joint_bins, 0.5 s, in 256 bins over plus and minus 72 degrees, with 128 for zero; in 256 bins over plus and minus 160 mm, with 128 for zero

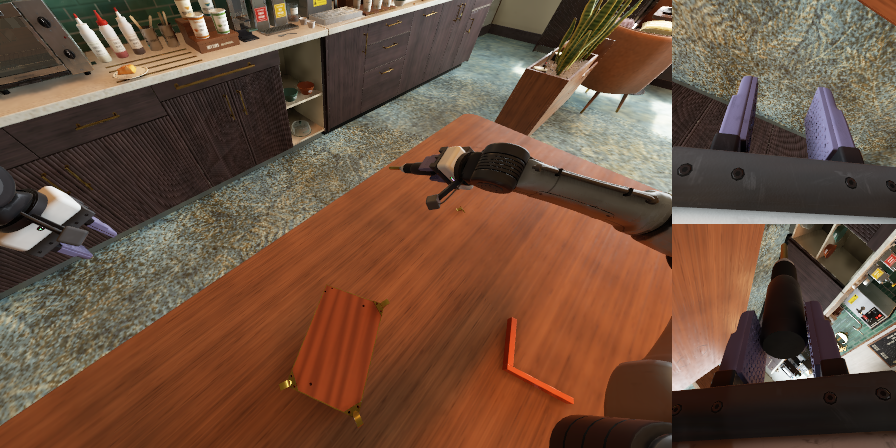R joints 89 86 -88 120 53 -51 -80, 519 -458 258, 79 -4 -61, 50 63 60, 34. L joints 106 40 -103 75 105 -82 63, 641 277 276, 10 -12 -99, -49 86 -16, 41. Torso joints 263. Base. Head -27 54. Camera 225 -33 643, 52 -27 -81, -45 -89 0

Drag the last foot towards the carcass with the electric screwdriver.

129 96 136 124 151 86 139 1 116 140 138 152 120 152 69 191 144 128 128 128 128 128
